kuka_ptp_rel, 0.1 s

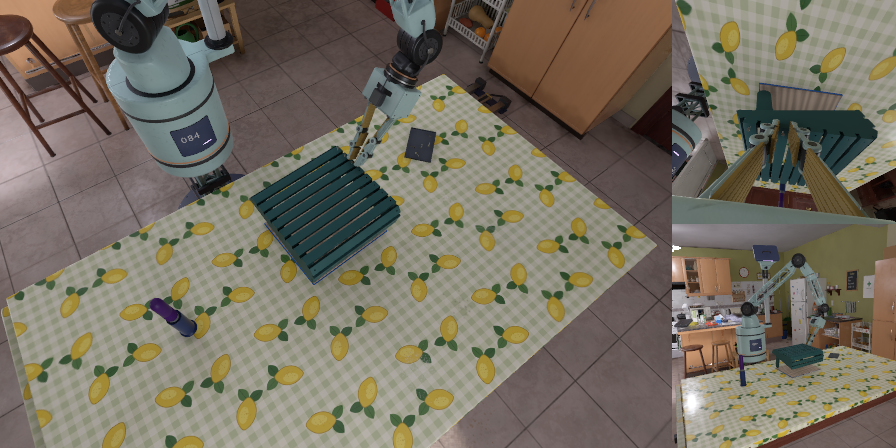R joints -48 47 112 -30 48 160, 522 356 195, 3 -52 -86, 100 6 0, 20. Torso joints 232. Base. Camera 1074 -116 1050, -40 29 -87, 58 82 0

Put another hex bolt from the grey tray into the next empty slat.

; hold
